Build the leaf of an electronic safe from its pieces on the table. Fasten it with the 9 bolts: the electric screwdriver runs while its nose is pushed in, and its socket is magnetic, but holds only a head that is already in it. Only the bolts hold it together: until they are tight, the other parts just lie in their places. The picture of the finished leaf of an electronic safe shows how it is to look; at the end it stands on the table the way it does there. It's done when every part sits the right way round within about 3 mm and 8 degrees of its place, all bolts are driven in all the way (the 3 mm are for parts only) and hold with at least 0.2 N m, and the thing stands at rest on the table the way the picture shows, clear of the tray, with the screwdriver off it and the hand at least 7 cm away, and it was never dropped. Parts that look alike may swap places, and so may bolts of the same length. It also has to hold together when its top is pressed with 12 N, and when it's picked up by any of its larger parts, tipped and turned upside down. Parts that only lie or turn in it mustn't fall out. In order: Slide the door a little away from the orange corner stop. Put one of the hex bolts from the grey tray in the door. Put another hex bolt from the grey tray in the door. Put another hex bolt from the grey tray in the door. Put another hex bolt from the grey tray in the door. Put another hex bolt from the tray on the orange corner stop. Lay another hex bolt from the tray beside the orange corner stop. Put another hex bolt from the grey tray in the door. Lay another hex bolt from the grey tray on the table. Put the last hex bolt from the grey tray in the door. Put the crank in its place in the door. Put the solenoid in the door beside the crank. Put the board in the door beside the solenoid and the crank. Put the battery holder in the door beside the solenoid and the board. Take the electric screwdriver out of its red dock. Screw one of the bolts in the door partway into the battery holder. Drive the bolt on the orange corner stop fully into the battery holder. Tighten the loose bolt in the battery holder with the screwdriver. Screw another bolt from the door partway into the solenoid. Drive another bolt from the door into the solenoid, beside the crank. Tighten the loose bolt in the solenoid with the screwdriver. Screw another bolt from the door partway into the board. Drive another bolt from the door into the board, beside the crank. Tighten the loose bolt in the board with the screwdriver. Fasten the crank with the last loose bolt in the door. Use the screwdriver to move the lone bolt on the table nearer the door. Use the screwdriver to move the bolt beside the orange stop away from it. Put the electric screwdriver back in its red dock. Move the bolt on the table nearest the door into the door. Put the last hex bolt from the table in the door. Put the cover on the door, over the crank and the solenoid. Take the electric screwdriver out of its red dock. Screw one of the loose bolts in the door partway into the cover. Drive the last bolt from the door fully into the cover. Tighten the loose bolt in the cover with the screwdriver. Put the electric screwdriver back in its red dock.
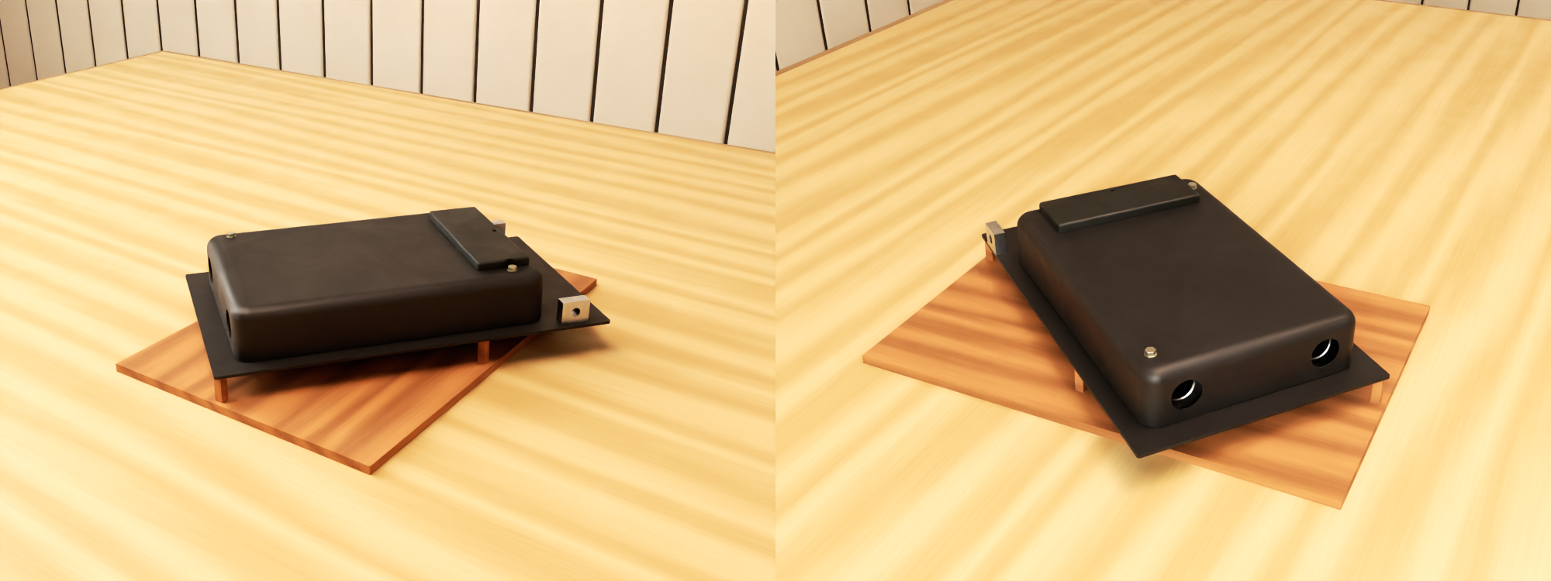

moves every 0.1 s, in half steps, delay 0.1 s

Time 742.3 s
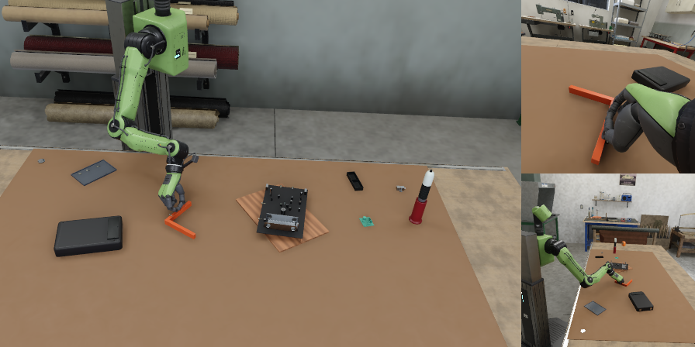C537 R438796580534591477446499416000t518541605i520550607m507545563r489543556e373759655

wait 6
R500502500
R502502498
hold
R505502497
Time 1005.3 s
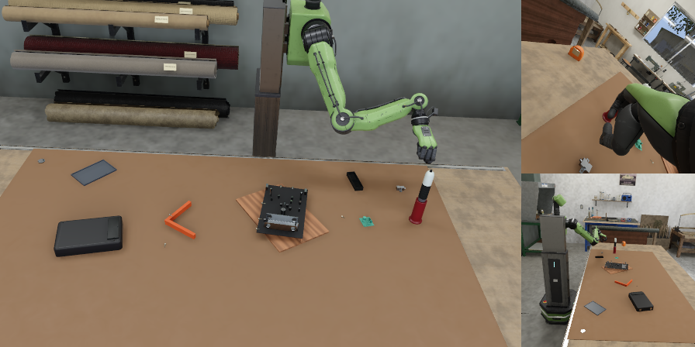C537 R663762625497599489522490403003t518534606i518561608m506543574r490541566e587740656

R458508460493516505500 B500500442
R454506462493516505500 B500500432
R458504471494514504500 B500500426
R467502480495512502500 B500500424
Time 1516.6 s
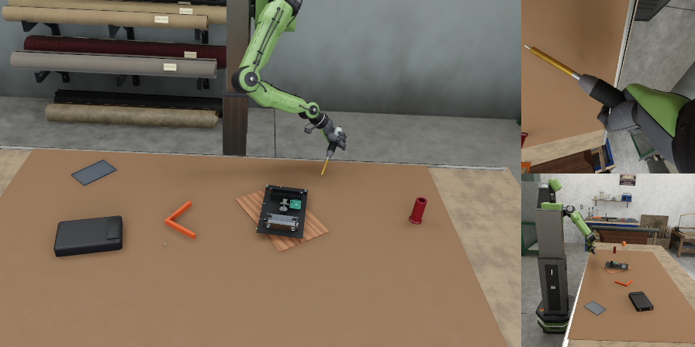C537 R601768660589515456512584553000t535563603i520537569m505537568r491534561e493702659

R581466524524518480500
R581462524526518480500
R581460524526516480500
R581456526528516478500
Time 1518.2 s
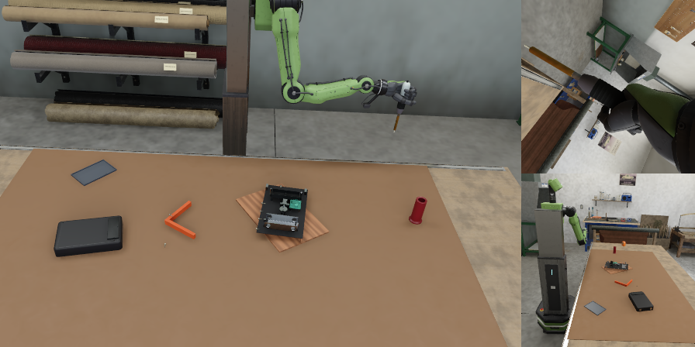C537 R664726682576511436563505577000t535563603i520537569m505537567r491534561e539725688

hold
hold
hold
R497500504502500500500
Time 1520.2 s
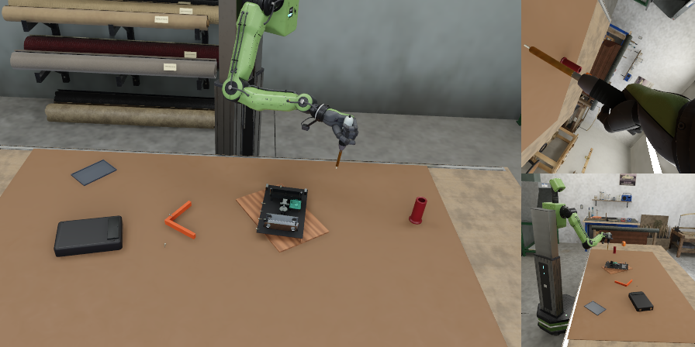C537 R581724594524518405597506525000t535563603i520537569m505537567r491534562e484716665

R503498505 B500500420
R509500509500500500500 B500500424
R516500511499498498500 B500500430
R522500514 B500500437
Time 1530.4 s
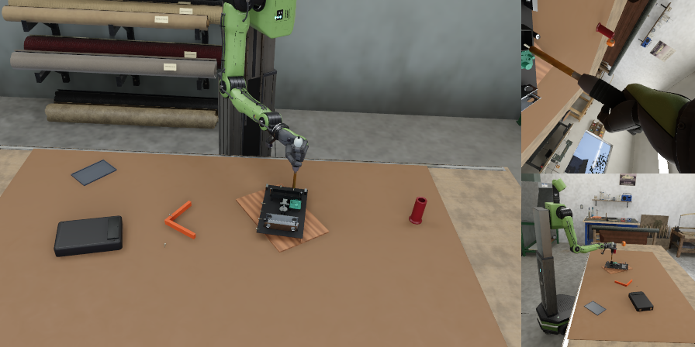C537 R539740585490512401599502490000t535563603i520537568m506537567r490534562e478727695

Ri502507489
hold
hold
Ri501507489
Rr500509492
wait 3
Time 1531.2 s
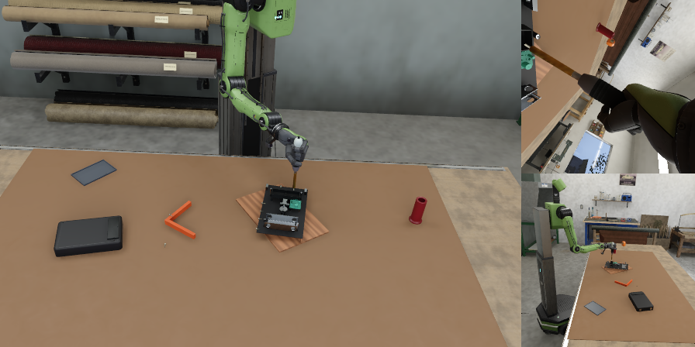C537 R539740585490512401599502490000t535563603i520537568m506537567r491534561e478727695

hold
hold
hold
Rm499508490r499510493
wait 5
Rm500508490
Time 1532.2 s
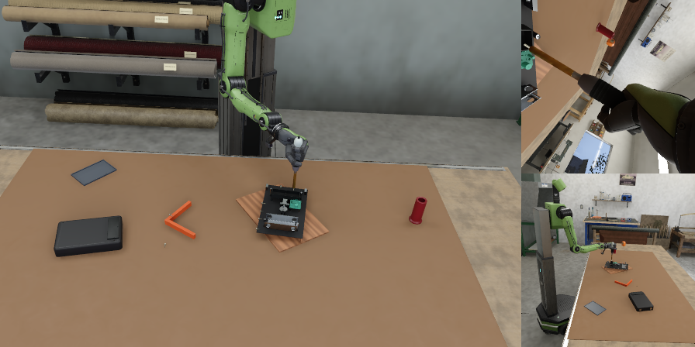C537 R539740585490512401599502490000t535563603i520537568m505537567r491534562e478727695

Ri501507489
hold
Rm501508490r498509492
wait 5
Rr500510493
hold
hold
hold
hold
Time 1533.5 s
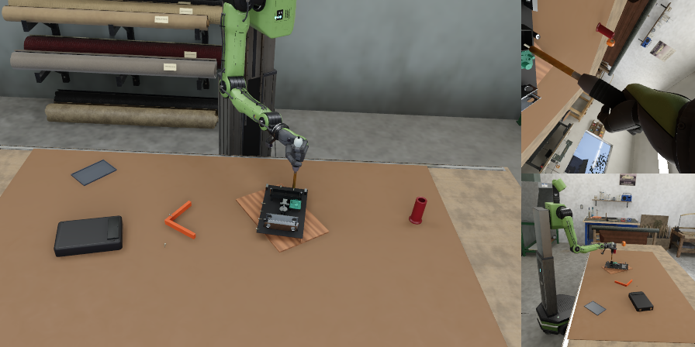C537 R539740585490512401599502490000t535563603i520537568m506537567r491534561e478727695

hold
Rm500509490
Ri500508490
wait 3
Ri501507489
hold
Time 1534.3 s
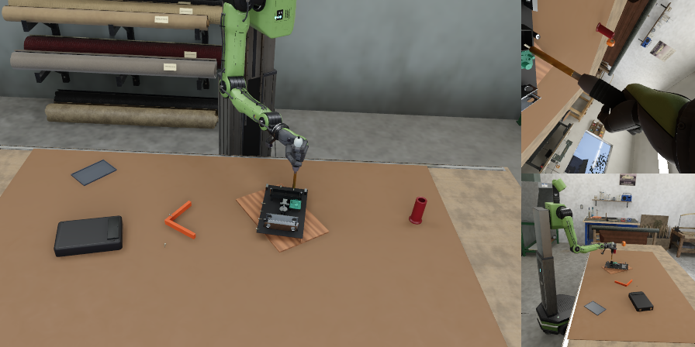C537 R539740585490512401599502490000t535563603i519537569m506537568r491534562e478727695

hold
hold
Rm499508490
Ri502507489
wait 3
Rm500508489
hold
Ri501507489m501508489
hold
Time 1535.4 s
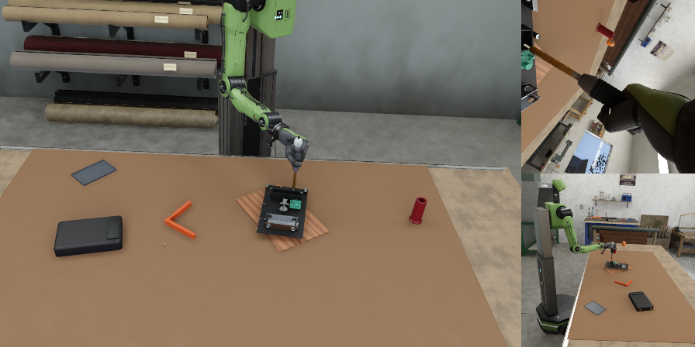C537 R539740585490512401599502490000t535563603i520537568m505537567r491534562e478727695

hold
Rr499509492
hold
hold
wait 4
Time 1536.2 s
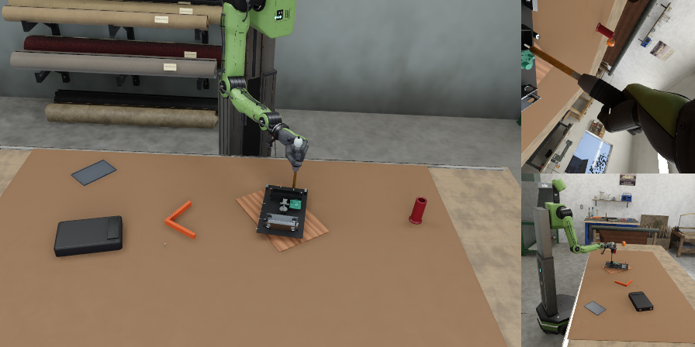C537 R539740585490512401599502490000t535563603i520537568m506537567r491534561e478727695

hold
hold
Rr499510493
hold
hold
Rm500508490
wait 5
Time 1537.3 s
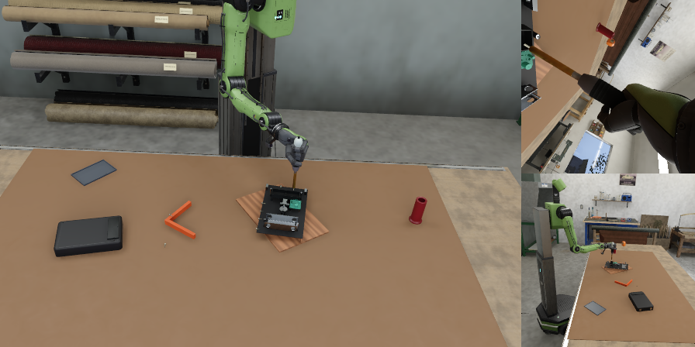C537 R539740585490512401599502490000t535563603i520537568m506537567r491534562e478727695

hold
hold
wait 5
Ri500507490
hold
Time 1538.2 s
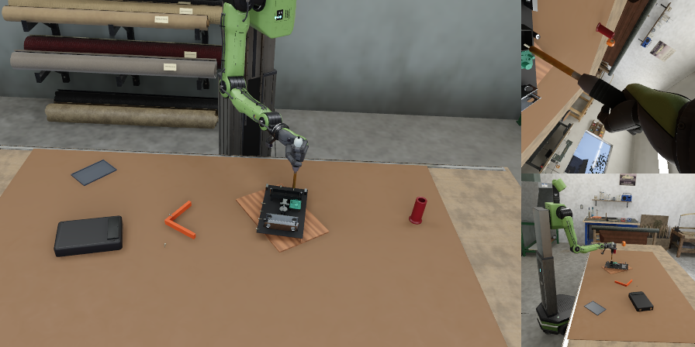C537 R539740585490512401599502490000t535563603i520537568m506537567r491534562e478727695

hold
hold
hold
Ri501507489
hold
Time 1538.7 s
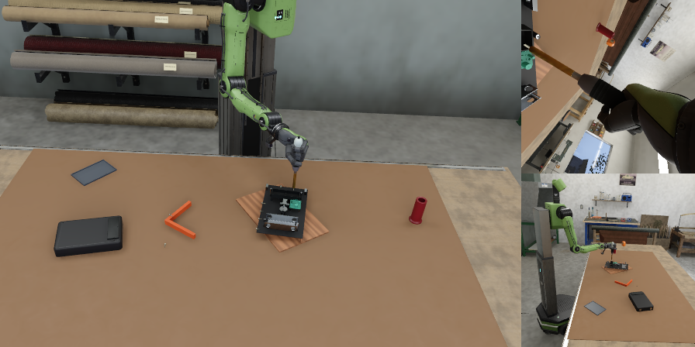C537 R539740585490512401599502490000t535563603i519537568m505537567r490534562e478727695

hold
hold
hold
Ri502507490
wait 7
Rm499508490
Ri501507489
hold
hold
Rm500508490
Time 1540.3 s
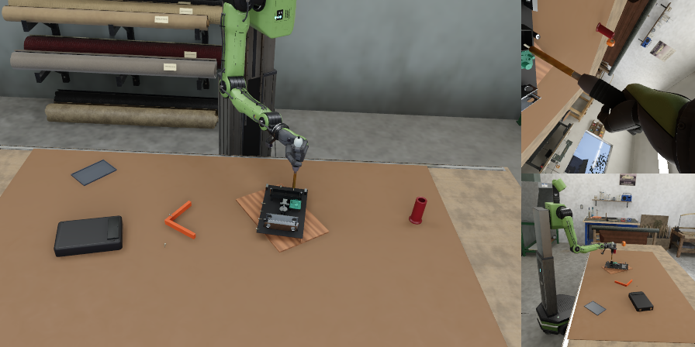C537 R539740585490512401599502490000t535563603i520537568m505537567r490534562e478727695

hold
hold
Rm501508490
hold
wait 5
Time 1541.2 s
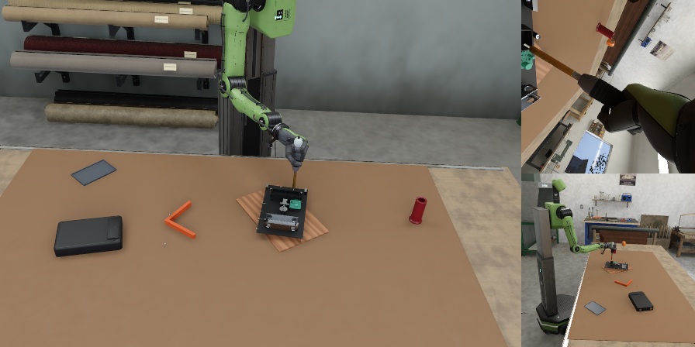C537 R539740585490512401599502490000t535563603i520537568m506537567r490534562e478727695

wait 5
Ri500508490
hold
hold
Rm500508490
Ri501507489
hold
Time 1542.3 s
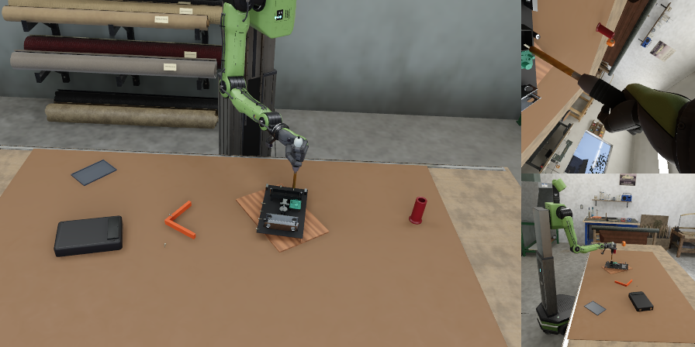C537 R539740585490512401599502490000t535563603i519537568m505537568r490534562e478727695

hold
hold
Ri502507489
hold
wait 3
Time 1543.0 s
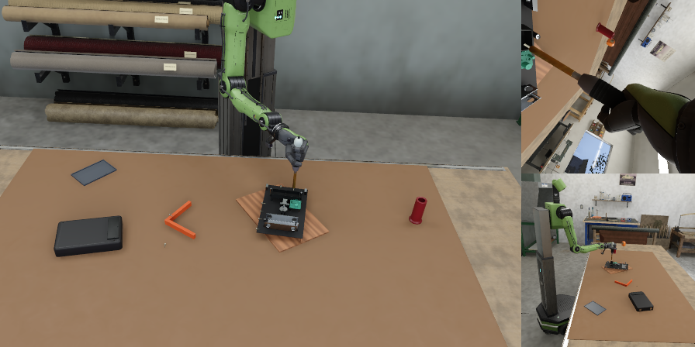C537 R539740585490512401599502490000t535563603i520537568m505537568r490534562e478727695

hold
Rr499509492
hold
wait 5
Ri501507490
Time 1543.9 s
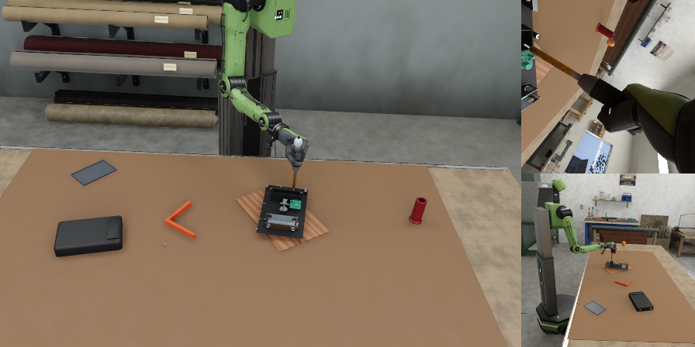C537 R539740585490512401599502490000t535563603i520537568m505537567r490534561e478727695

hold
hold
hold
Rr500510493
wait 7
R502502502
R502510500i500507489r499510492
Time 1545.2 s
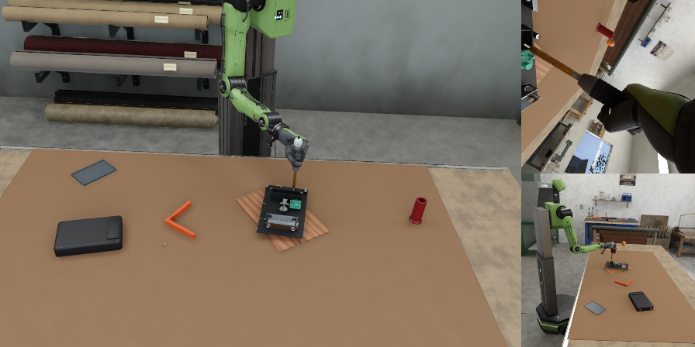C537 R539740585490512401599502490000t535563603i520537568m505537568r491534562e478727695

R504514501500500502500
R502514498
R500512500
R498510500
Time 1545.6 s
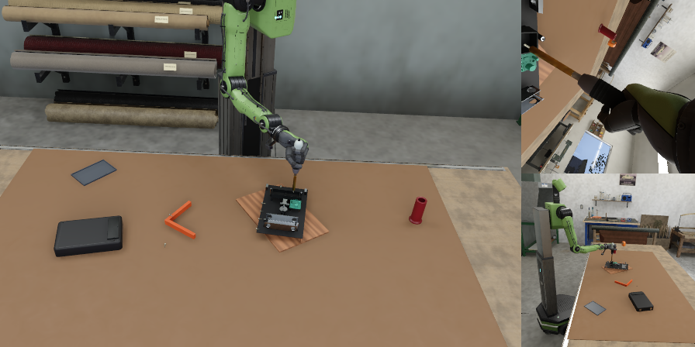C537 R539743585490511401599503490000t535563603i519537568m505537567r491534561e479727695

R500508502i501507489
R500506502
R500506502r499510492
hold
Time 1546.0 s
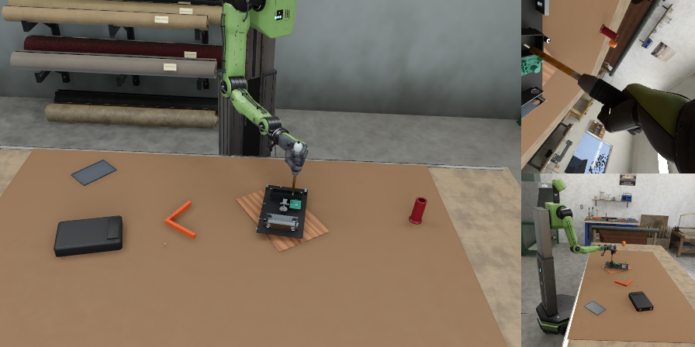C537 R539745585490511401599503490000t535563603i520537568m505537567r491534561e480727695

hold
Rm499508489
Ri502507490
hold
hold
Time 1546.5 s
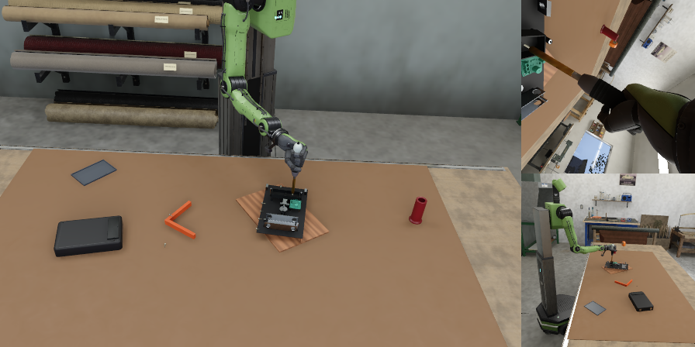C537 R539746585490511401599503490000t535563603i520537568m505537567r491534561e480727695

Rm500508490
hold
Rr498510493
Rm501508490
hold
hold
Rr499510493
hold
Ri501507489
Rr500510492
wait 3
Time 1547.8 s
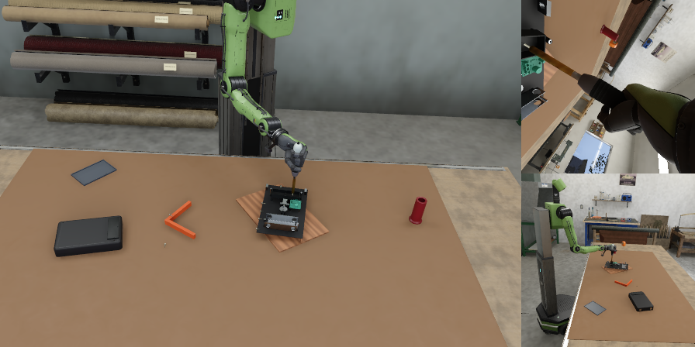C537 R539746585490511401599503490000t535563603i520537568m506537567r491534561e480727695

hold
hold
hold
Rm500508490
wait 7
Ri500508490
Rr499510493
hold
hold
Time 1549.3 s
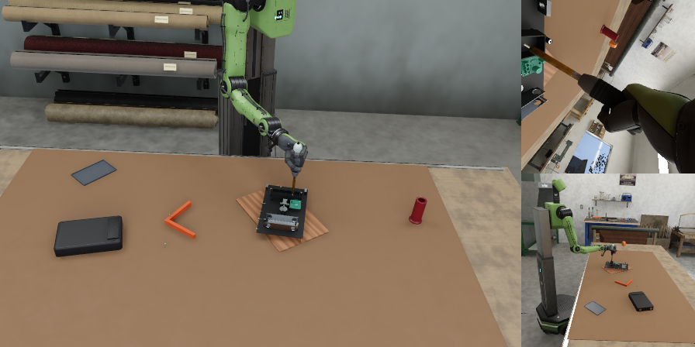C537 R539746585490511401599503490000t535563603i519537569m506537567r491534562e480727695

Ri501507489
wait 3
Ri502507489
hold
Rm499508489r499509492
hold
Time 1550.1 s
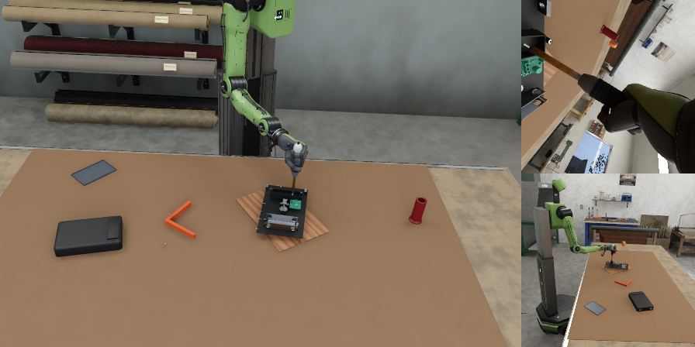C537 R539746585490511401599503490000t535563603i520537568m505537568r491534562e480727695

hold
hold
Rm500508490
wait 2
Rm501508490
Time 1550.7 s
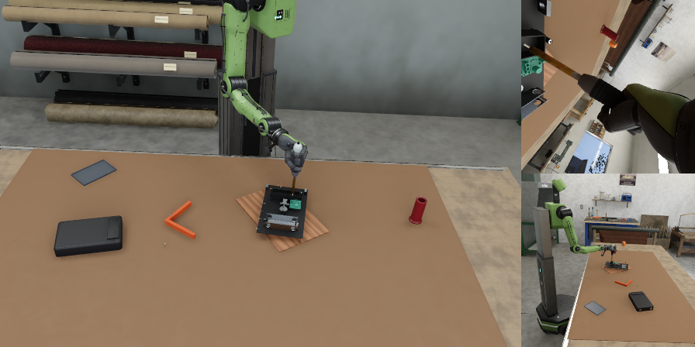C537 R539746585490511401599503490000t535563603i520537568m505537567r490534561e480727695

hold
hold
hold
Ri501508490
Rr499510493
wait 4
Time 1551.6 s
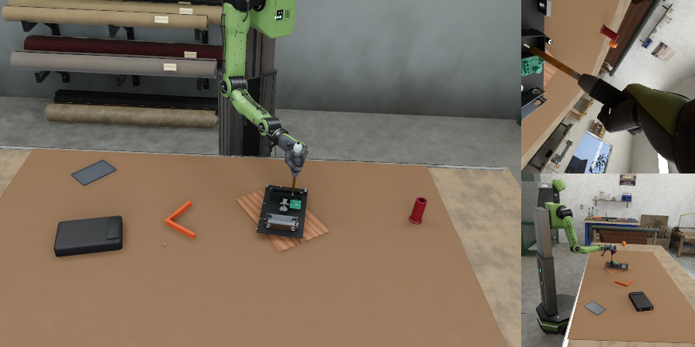C537 R539746585490511401599503490000t535563603i520537569m506537567r490534562e480727695

Rm500508490
hold
hold
hold
hold
hold
Ri501507489
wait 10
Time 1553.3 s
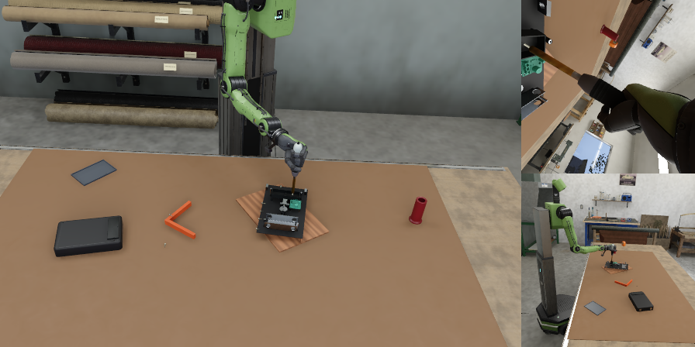C537 R539746585490511401599503490000t535563603i520537568m506537567r490534562e480727695

hold
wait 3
R500500500
R500502500
R500502502
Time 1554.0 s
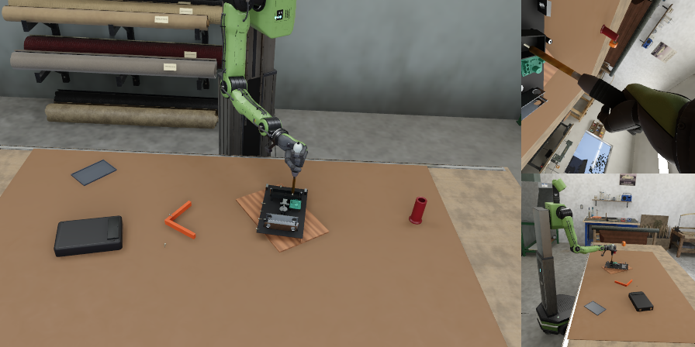C537 R539746584490511401599503490000t535563603i520537568m506537567r490534562e480727695

R500502502
hold
Rr500509492
Rm499508489
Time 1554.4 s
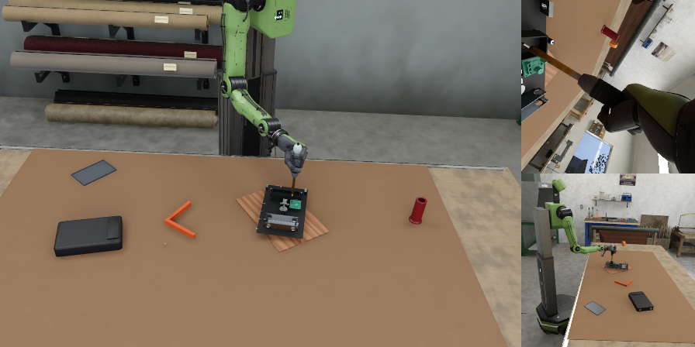C537 R539747584490511401599503490000t535563603i520537568m506537567r490534562e480727695

hold
hold
hold
Rm500508490
hold
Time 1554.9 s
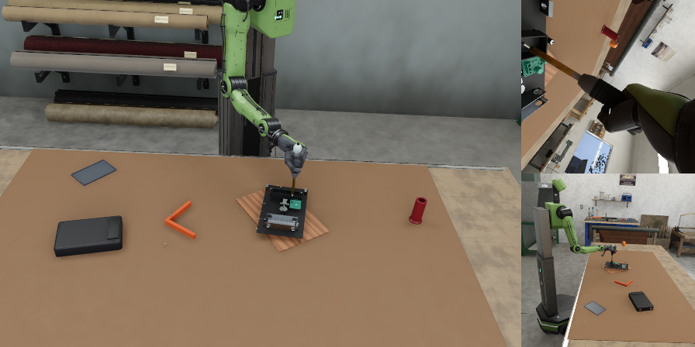C537 R539747584490511401599503490000t535563603i520537568m505537567r491534561e480727694

Rr499510493
hold
Rm501508490
hold
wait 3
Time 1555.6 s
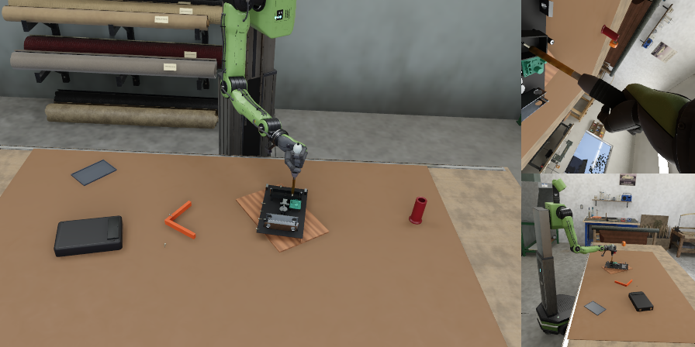C537 R539747584490511401599503490000t535563603i520537568m506537567r491534562e480727694

hold
R502500502
R501502504
hold
R502502502
hold
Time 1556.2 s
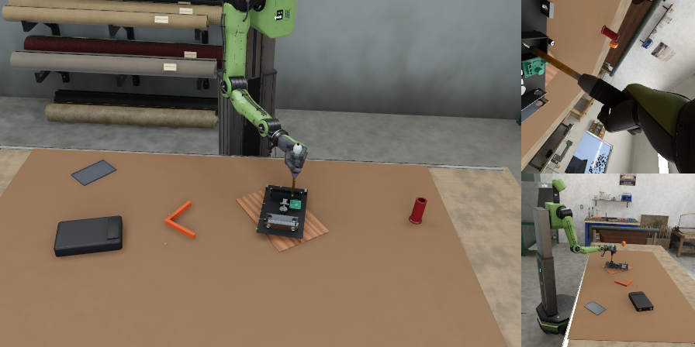C537 R539747585490511401599503490000t535563603i520537568m506537567r491534562e480727695

R500500502
Rm500508490
R498500500
hold
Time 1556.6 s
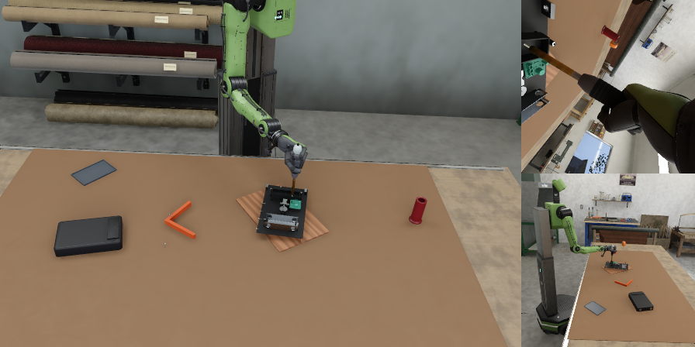C537 R539747585490511401599503490000t535563603i520537568m506537567r491534562e480727695

R502500500
Rr498509492
R501500504
hold
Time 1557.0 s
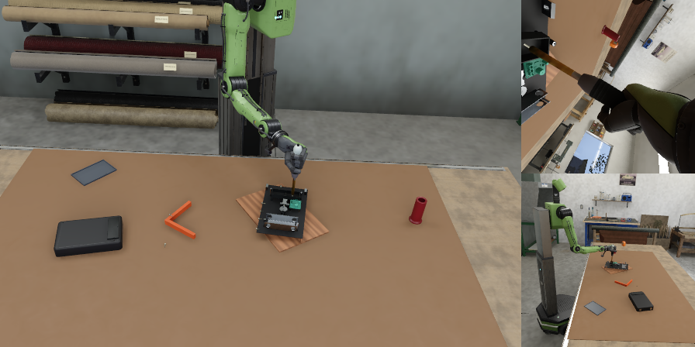C537 R539748584490511401599503490000t535563603i520537568m506537567r490534561e480727694

hold
hold
Rr500510493
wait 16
R500500502
R500502500
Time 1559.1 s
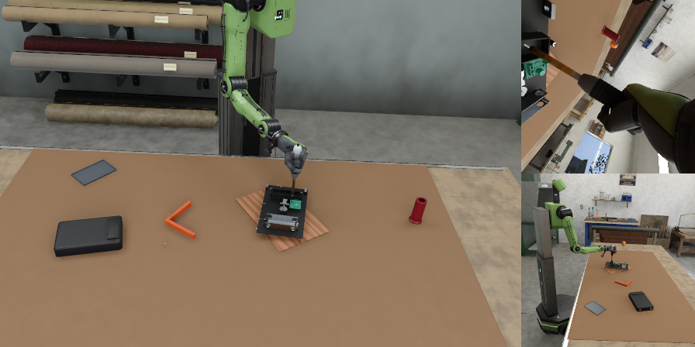C537 R539748585490511401599503490000t535563603i520537568m505537567r491534561e480727695

R500504500
hold
hold
hold
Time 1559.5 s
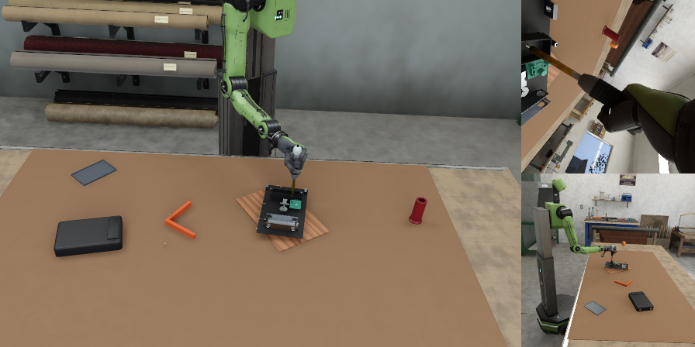C537 R539749584490511401599503490000t535563603i520537568m505537567r491534561e480727694

Rm499508490
hold
hold
Ri501508490
hold
Rm501508490
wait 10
R500500500i502507489
hold
hold
